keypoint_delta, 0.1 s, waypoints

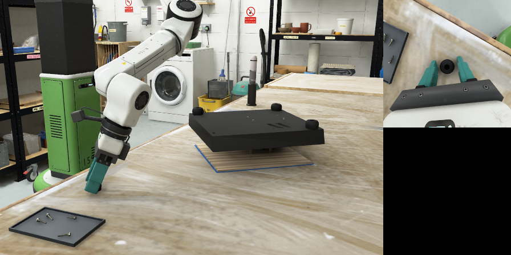R -228 357 852, -41 91 -9, -22 0 98, 48. Base. Camera 375, 0 26 97, 100 0 0

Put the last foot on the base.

R500499499499501507501500497 B500500500
